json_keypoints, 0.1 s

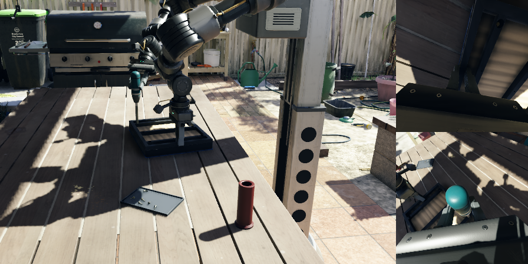R 545 -53 196, 30 71 -63, 92 -39 0, 36. L 383 166 46, 0 0 -100, 25 -97 0, 13. Base. Camera 453 1438 543, -10 -93 -34, -99 10 2
{"right": {"points": [509.1, -138.7, 272.4, 519.4, -42.3, 196.3, 570.8, -64.0, 196.4]}, "left": {"points": [383.6, 166.1, 165.5, 387.5, 149.7, 45.6, 379.1, 182.1, 45.5]}, "base": [0.0, 0.0, 0.000]}

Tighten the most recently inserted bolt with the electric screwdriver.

{"right": {"points": [507.8, -139.2, 274.7, 534.9, -49.5, 199.1, 553.7, -57.4, 199.2]}, "left": {"points": [383.6, 166.0, 167.4, 385.9, 156.3, 47.4, 380.8, 175.6, 47.4]}}
